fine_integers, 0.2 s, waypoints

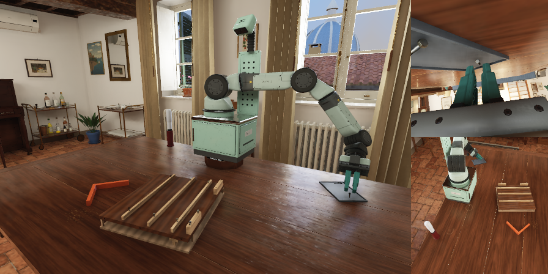R 34 546 29, 79 1 -62, -1 100 0, 13. Camera 928 534 406, -80 -55 -24, -57 82 -1
3443,54648,2933,-52,22383,59,1333

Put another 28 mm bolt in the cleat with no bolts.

3443,54648,2733,-50,22383,76,1333
